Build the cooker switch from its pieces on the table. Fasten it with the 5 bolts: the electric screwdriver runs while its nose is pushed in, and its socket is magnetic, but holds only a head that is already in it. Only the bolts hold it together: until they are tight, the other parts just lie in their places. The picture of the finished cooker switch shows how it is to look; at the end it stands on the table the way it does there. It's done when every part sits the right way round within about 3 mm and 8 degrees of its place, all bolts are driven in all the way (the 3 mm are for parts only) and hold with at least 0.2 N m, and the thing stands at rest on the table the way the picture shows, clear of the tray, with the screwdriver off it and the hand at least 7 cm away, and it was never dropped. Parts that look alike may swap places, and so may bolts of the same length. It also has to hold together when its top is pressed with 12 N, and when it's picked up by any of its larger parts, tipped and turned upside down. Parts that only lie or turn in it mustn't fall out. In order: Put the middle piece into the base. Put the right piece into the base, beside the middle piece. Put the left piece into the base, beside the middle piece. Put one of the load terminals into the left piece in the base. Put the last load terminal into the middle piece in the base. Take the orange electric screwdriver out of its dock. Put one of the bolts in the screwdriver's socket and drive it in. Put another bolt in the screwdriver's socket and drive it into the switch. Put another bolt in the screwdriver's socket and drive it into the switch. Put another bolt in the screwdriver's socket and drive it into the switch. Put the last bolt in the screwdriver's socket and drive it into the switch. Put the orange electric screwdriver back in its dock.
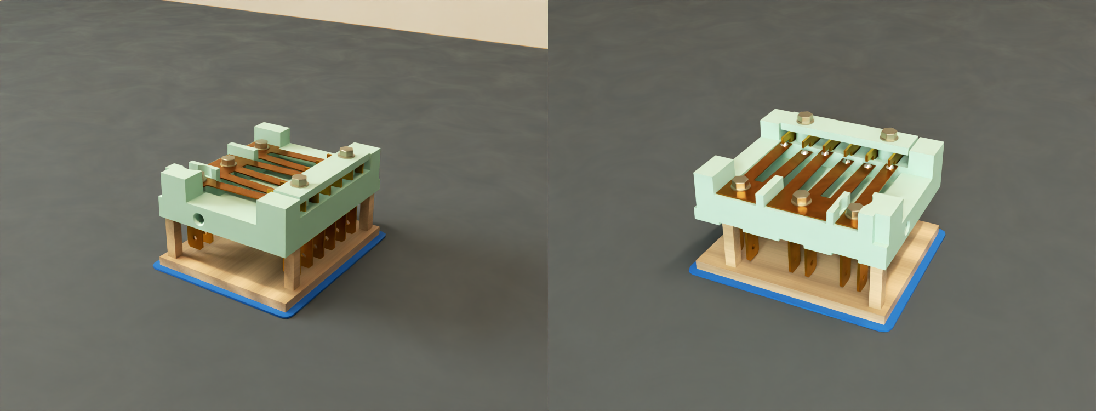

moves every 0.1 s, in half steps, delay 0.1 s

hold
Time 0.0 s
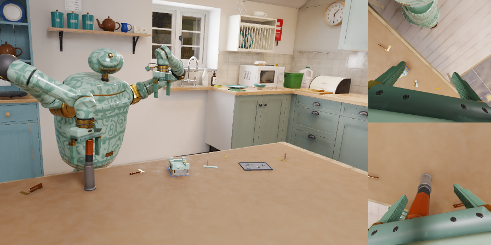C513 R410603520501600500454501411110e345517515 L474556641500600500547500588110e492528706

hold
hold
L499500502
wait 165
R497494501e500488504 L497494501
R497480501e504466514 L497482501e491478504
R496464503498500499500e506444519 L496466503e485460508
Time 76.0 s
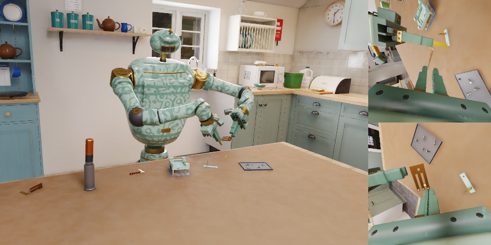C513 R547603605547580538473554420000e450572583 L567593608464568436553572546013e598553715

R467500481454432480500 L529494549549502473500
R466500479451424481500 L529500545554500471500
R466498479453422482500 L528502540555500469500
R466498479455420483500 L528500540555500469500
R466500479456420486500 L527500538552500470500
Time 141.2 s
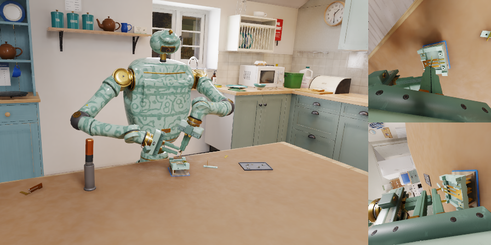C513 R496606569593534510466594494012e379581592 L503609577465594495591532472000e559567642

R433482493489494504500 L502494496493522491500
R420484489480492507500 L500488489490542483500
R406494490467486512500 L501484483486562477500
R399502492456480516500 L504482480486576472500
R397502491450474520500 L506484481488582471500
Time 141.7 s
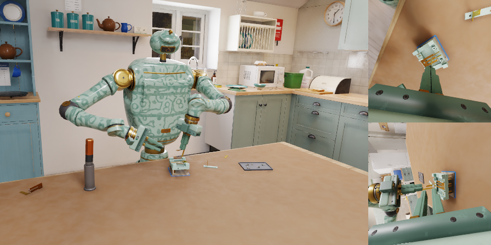C513 R474604566589545509460586468012e363567597 L503606574480598497572513432000e553561636

R398504489450472520500 L505490478491580470500
R394504487450468520500 L504502480496574474500
R393504487452466521500 L504512485498560480500
R394504483451464523500 L503520493499536487500
R398504480453462523500 L500522500501514494500
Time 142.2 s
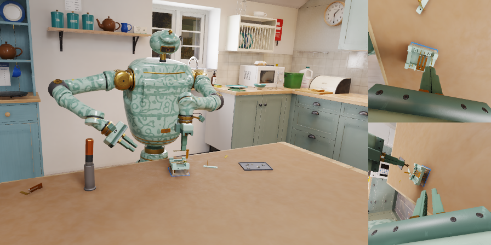C513 R443605562574567508465549420012e353539600 L504608569500600500522500402000e542558631

R397506477456458522500 L499514502
R395508475457456523500
R397510471459456524500
R399512466461454525500
R400516459463450525500
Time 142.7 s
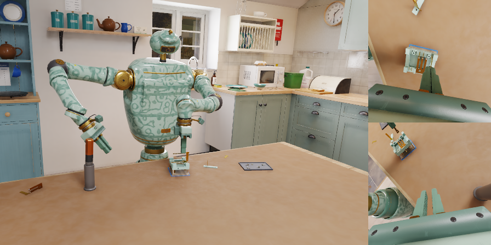C513 R418608555557582506493513401012e353522602 L504609569500600500522500402000e542559631

R402520456465448526500
R405522453469448526500
R409524448471446527500
R411528444473446528500
R410528440476446527500
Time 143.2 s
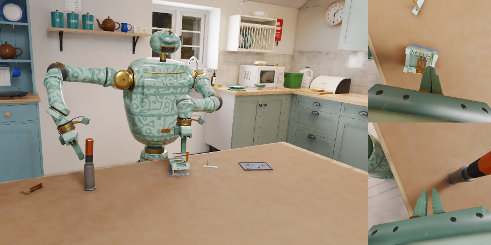C513 R391614540532595504547488412012e352530601 L504609569500600500522500402000e542559631

R410524440477444527500
R410522440481444529500
R413522439484444528500
R420524444488446528500
R436522455492456523500
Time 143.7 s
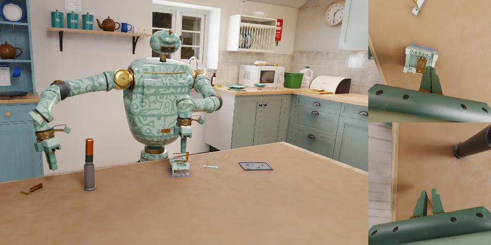C513 R370620525510599501583492445012e357551596 L504609569500600500522500402000e542559631

R458514471495470517500
R478506486495484511500
hold
hold
hold
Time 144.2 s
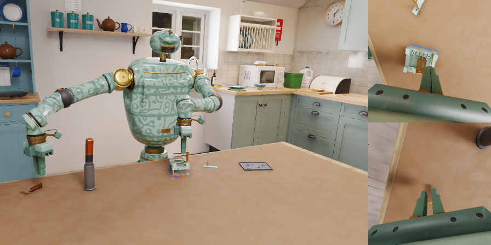C513 R364621521503600499591497458012e360556594 L504609569500600500522500402000e542559631

R500500500
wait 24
L500502500
L499506497
L496512498498500499500
L498514499
